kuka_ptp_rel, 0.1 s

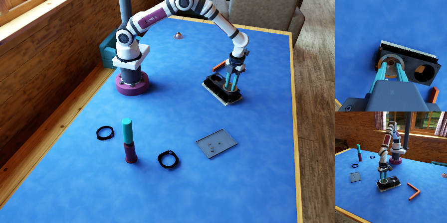R joints -8 50 77 -16 61 112, 486 69 66, 0 0 -100, -87 50 0, 25. Camera 486 -901 814, -22 67 -71, 95 31 0

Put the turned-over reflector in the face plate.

PTP_REL {A1 -0.06, A2 0.00, A3 0.24, A4 -0.20, A5 -0.35, A6 0.36}
GRIP(30.3)
